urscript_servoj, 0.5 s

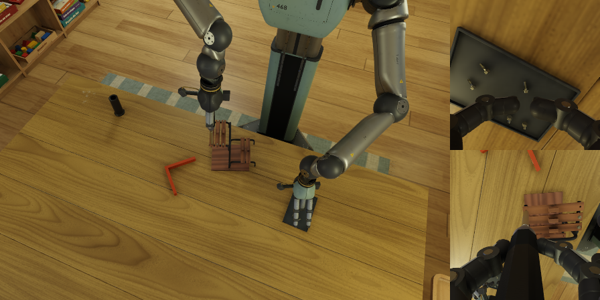R joints 119 26 -122 104 -67 18 -36, 536 -154 329, 4 -4 -100, -94 -35 -2, 21, tips 0 -22 144, 23 77 145, 0 17 145, -23 78 145. L joints 47 28 -58 68 -78 -40 136, 563 207 34, 6 2 -100, -93 -36 -7, 9, tips 0 14 129, 23 -103 129, 0 -12 131, -23 -102 129. Torso joints 836. Base. Camera 1106 123 1143, -50 -20 -85, -37 93 0
servoj([2.0804, 0.4558, -2.1371, 1.8149, -1.1734, 0.3130, -0.6320]) # right
rq_move(212) # right
set_thumb([0.000, -0.022, 0.144]) # right
set_index([0.023, 0.077, 0.145]) # right
set_middle([0.000, 0.017, 0.145]) # right
set_ring([-0.023, 0.078, 0.145]) # right
servoj([0.8119, 0.4816, -1.0138, 1.1952, -1.3546, -0.7063, 2.3656]) # left
rq_move(238) # left
set_thumb([0.000, 0.014, 0.129]) # left
set_index([0.023, -0.103, 0.129]) # left
set_middle([0.000, -0.012, 0.131]) # left
set_ring([-0.023, -0.102, 0.129]) # left
set_torso([0.836])
set_base([0.000, 0.000, 0.0000])

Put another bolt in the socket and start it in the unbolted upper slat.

servoj([2.0875, 0.4564, -2.1330, 1.8125, -1.1790, 0.3209, -0.6346]) # right
rq_move(241) # right
set_thumb([0.000, -0.001, 0.135]) # right
set_middle([0.000, -0.013, 0.130]) # right
servoj([0.8113, 0.4822, -1.0138, 1.1969, -1.3542, -0.7069, 2.3661]) # left
set_thumb([0.000, 0.013, 0.129]) # left
set_middle([0.000, -0.012, 0.130]) # left
set_ring([-0.023, -0.103, 0.129]) # left
set_base([0.000, 0.000, -0.0001])
